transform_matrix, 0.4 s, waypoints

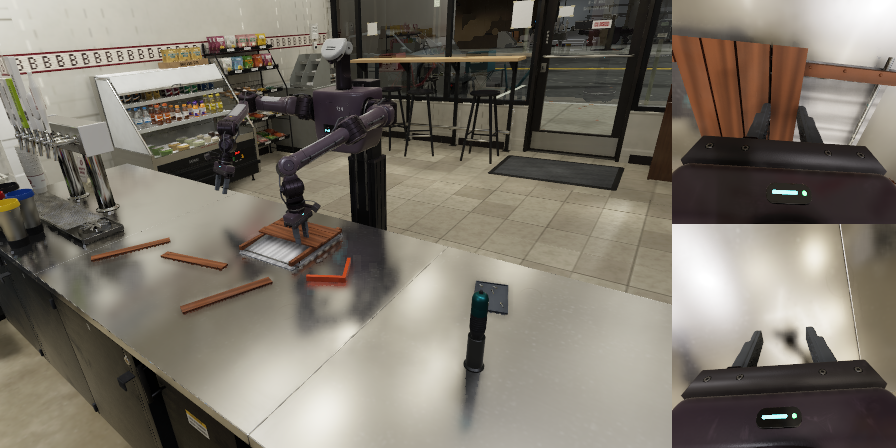R 522 -393 114, 32 -8 -94, -17 -99 3, 60. L 615 183 52, -11 -1 -99, 99 4 -11, 36. Base. Camera 1639 1173 751, -71 -57 -42, -60 79 -6
right matrix: 0.931 -0.170 0.324 0.522 -0.151 -0.985 -0.083 -0.393 0.333 0.028 -0.942 0.114; gripper: 0.060
left matrix: -0.042 0.993 -0.109 0.615 0.999 0.042 -0.007 0.183 -0.002 -0.109 -0.994 0.052; gripper: 0.036
base: 0.000 0.000 0.000

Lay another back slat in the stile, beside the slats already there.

right matrix: 0.930 -0.169 0.325 0.521 -0.151 -0.985 -0.082 -0.393 0.334 0.028 -0.942 0.114
left matrix: -0.042 0.993 -0.109 0.615 0.999 0.042 -0.008 0.183 -0.003 -0.109 -0.994 0.052; gripper: 0.051
